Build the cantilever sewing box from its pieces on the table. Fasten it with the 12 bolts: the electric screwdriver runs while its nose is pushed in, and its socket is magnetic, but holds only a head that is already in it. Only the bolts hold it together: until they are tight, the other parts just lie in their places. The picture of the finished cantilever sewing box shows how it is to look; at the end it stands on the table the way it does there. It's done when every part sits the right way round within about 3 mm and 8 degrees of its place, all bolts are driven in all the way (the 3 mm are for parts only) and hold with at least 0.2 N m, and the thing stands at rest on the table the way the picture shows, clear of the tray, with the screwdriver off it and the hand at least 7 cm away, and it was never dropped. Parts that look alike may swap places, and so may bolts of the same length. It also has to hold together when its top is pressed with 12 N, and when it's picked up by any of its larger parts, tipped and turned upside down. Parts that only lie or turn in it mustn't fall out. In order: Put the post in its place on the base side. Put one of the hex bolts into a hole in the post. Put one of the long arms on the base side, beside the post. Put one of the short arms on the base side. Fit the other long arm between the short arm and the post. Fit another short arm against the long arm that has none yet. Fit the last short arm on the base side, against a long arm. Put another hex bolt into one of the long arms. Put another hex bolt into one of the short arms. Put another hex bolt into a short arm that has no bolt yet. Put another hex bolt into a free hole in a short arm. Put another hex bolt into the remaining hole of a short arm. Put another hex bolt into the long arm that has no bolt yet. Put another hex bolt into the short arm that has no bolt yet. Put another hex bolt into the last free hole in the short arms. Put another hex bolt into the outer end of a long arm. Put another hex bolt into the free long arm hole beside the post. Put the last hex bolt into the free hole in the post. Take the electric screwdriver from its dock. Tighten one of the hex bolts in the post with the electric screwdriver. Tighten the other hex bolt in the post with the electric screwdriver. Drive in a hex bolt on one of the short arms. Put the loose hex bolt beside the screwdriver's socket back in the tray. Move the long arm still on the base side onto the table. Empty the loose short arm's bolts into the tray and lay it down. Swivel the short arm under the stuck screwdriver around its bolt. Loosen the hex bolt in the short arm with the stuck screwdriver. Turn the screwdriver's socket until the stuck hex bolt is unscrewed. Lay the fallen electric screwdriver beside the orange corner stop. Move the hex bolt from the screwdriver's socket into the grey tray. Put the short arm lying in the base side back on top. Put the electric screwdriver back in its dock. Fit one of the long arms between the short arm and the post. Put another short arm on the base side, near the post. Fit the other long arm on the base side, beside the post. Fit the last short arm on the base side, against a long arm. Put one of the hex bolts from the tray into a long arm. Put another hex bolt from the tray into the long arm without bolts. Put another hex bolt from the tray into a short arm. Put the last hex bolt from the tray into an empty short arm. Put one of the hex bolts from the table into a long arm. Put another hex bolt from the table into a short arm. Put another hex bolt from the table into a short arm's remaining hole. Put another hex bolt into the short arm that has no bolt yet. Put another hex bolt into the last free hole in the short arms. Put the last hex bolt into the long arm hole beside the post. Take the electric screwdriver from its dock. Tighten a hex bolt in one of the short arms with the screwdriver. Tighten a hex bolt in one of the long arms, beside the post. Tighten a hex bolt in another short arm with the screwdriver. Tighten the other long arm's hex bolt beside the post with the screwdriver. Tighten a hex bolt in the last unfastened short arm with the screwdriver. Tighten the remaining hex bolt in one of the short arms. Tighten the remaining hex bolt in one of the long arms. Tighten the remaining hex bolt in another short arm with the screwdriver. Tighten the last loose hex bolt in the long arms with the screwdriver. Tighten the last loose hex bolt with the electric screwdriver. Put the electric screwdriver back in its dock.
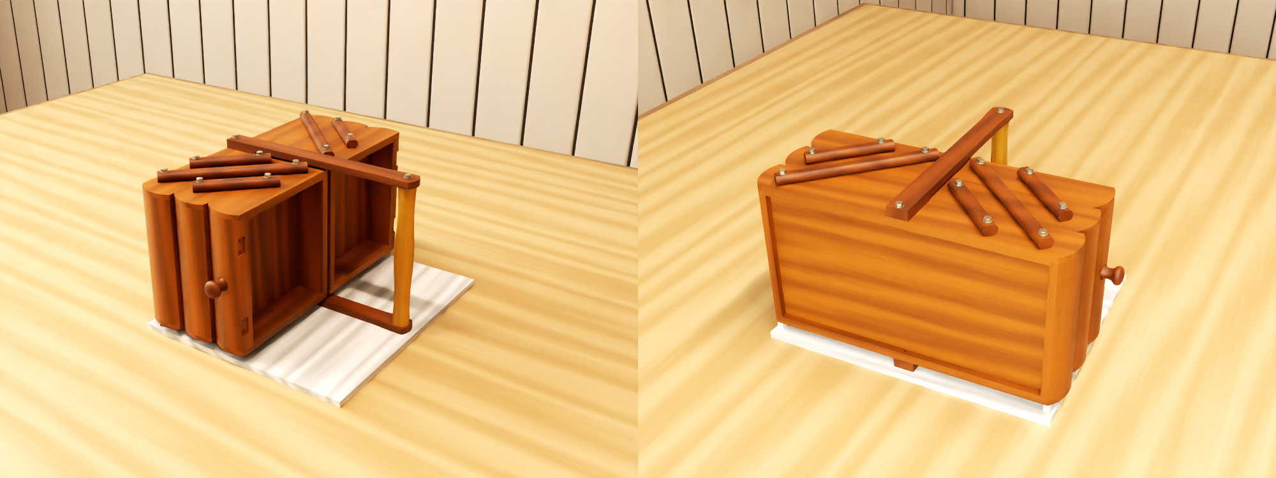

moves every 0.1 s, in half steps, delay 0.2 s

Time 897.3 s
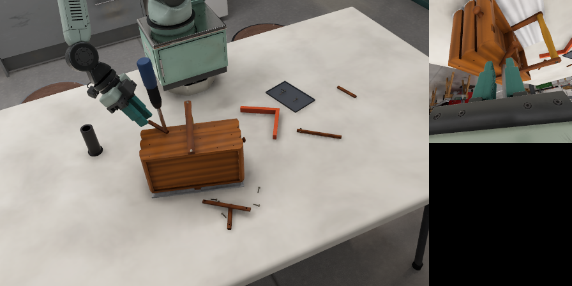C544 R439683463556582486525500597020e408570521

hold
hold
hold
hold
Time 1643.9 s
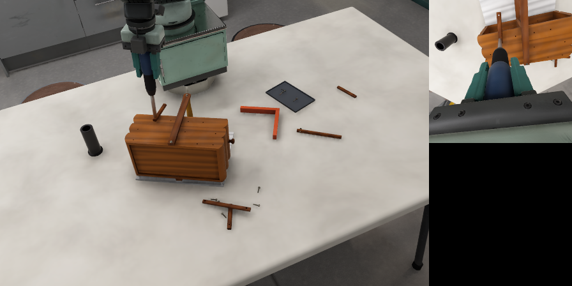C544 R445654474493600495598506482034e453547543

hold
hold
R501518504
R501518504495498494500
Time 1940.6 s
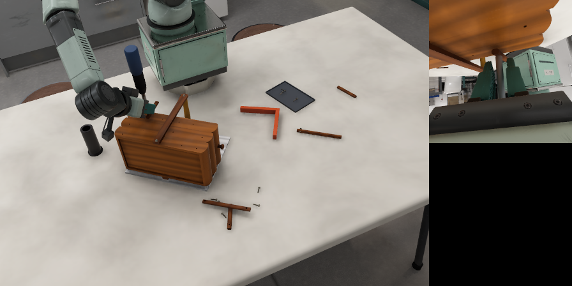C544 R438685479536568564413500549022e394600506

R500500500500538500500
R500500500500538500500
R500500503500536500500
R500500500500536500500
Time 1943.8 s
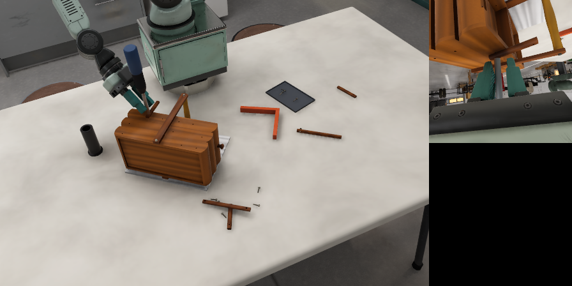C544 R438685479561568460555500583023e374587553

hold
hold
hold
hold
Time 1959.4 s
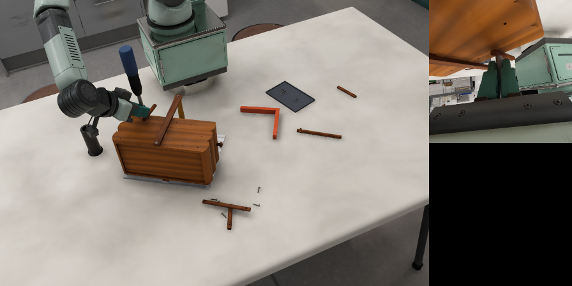C544 R436685476543568560420498560010e392601507

R507500499497464497500
R507500499497462497500
R506500500497462497500
R506500500497464497500
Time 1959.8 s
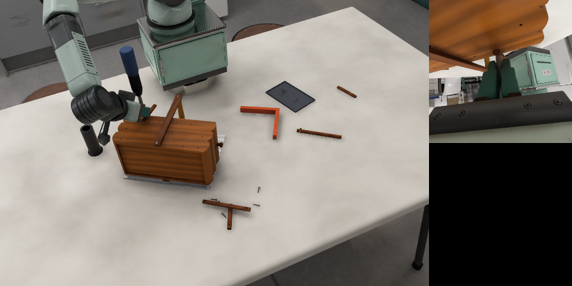C544 R436685476525568569406499535010e398603501

R507500502500472497500
R507500502500486497500
R506500500499498496515
R506500500497500497512
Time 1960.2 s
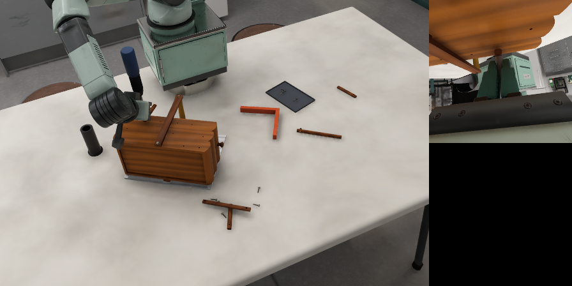C544 R436685476511568573401499515010e402604498

R503500500499500499500
hold
R499500501500510500500
R500500500500524500500
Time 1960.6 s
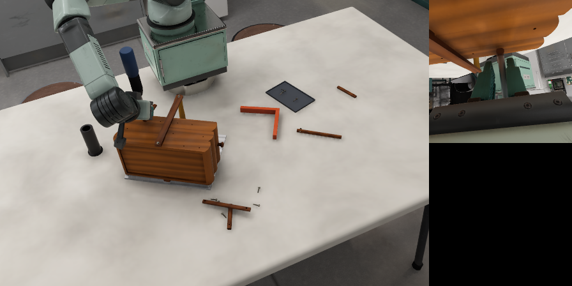C544 R436685476512568572401500516022e402604498

R500500500500534500500
R500500500500538500500
R500500500500538500500
R500500500500536500500
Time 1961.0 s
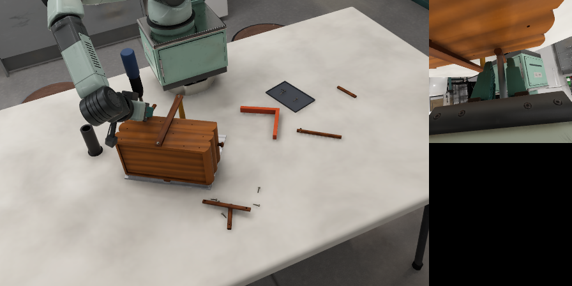C544 R437685476528568568407500538022e397603502

R500500500500536500500
R500500500500536500500
R500500500500538500500
R500500500500538500500
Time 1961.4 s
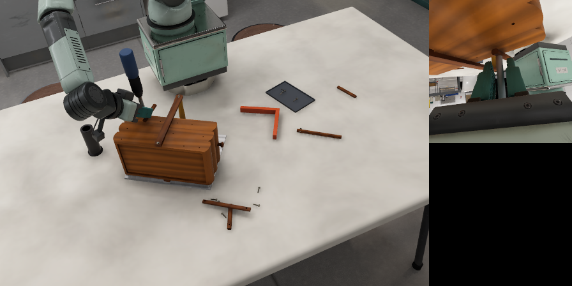C544 R437685476545568558421500562022e391601508

R500500500500538500500
R500498500499536499500
R499498499499536499500
R500500500500538500500
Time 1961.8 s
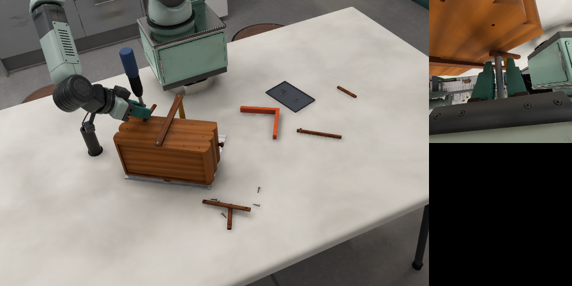C544 R437685476560568543442500581023e386598516

R500500500500538500500
R499500501500536500500
R500500500500536500500
R500500500500536500500
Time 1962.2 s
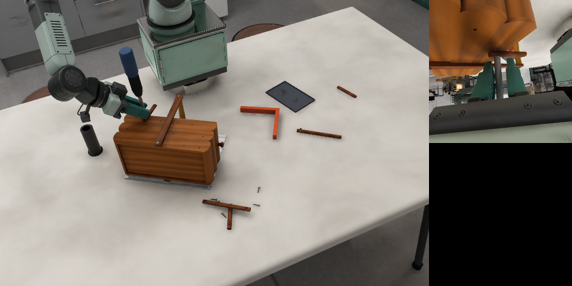C544 R436685476569568524467500594022e382594524

R500500500500536500500
R500500500500536500500
R499498501500538500500
R499498501500538500500
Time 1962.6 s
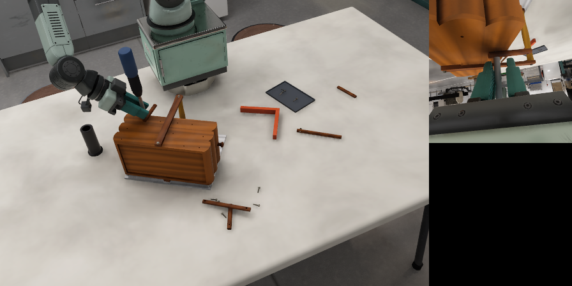C544 R437685476573568504495500600022e379591532

R500500500500538500500
R500500500500536500500
R500500500500536500500
R500500503500536500500
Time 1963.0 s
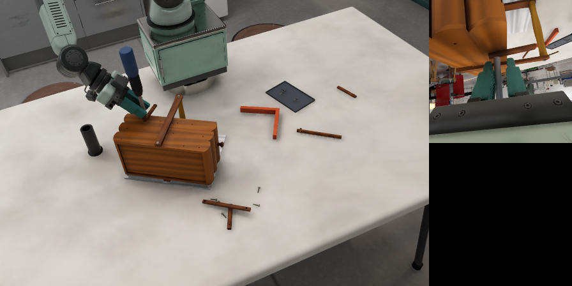C544 R436685476571568483523500597023e377588541

R500500503500536500500
R501500501500536500500
R501500501500528500500
R501500501500512500500
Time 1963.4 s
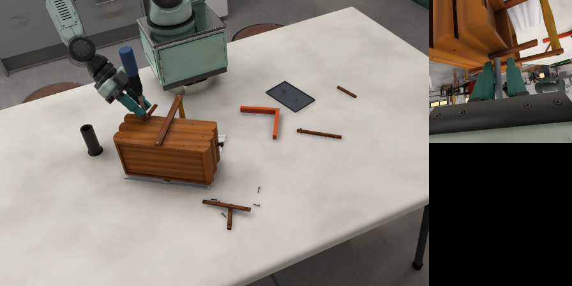C544 R436685476563568464550500586022e375587549

hold
hold
hold
hold
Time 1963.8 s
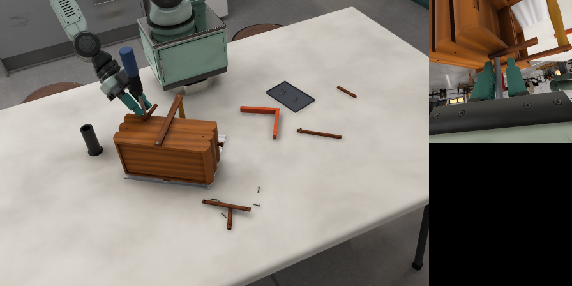C544 R436685476561568460555500583023e374587550

R500500500
hold
hold
hold
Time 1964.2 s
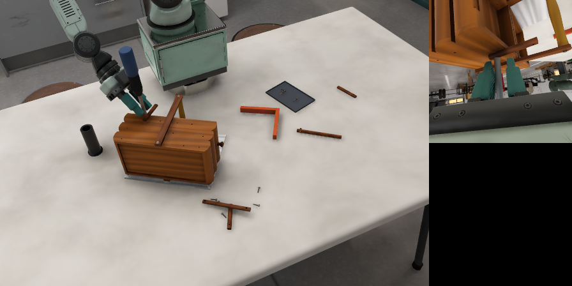C544 R436685476561568460555500584022e374587550

hold
hold
hold
hold
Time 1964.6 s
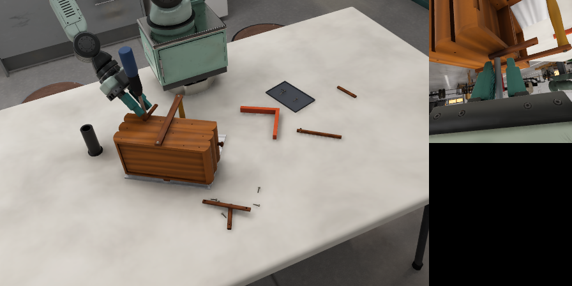C544 R436685476561568460555500584023e374587550

hold
hold
hold
hold
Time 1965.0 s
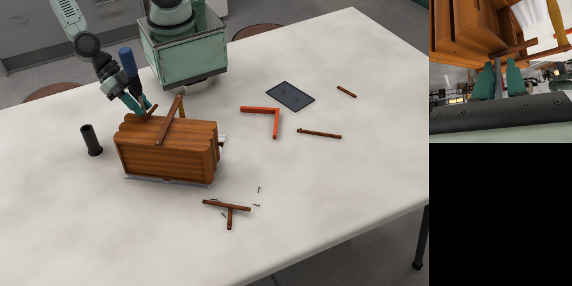C544 R436685476561568460555500584022e374587550

hold
hold
hold
hold
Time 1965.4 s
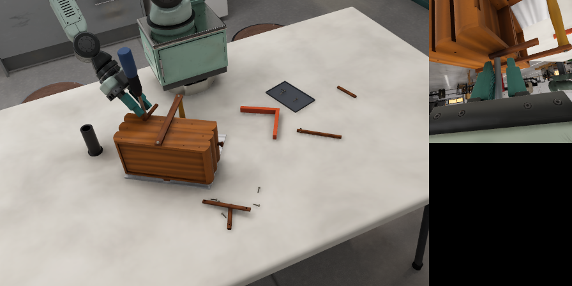C544 R436685476561568460555500584022e374587550

hold
hold
hold
hold
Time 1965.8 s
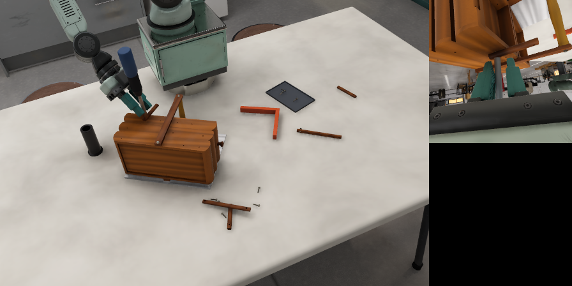C544 R436685476561568460555500584023e374587550

hold
hold
hold
R497500497
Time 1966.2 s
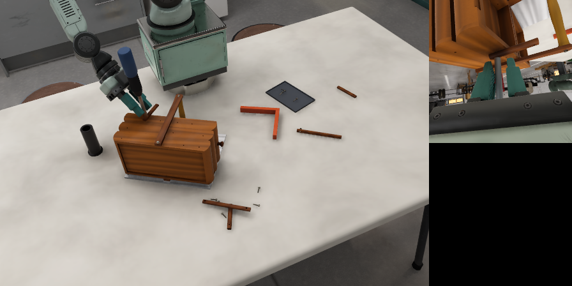C544 R436685476561568460555500584022e374587550

R495500491
R495500491
hold
hold
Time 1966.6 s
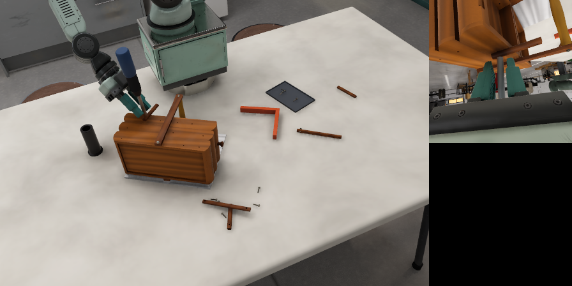C544 R436685474561568460555500584022e375587550

hold
hold
hold
hold
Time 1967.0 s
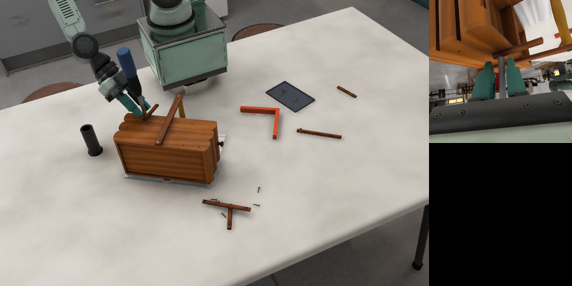C544 R435685474561568460555500584022e374587550

hold
R500500500500500500478
hold
hold
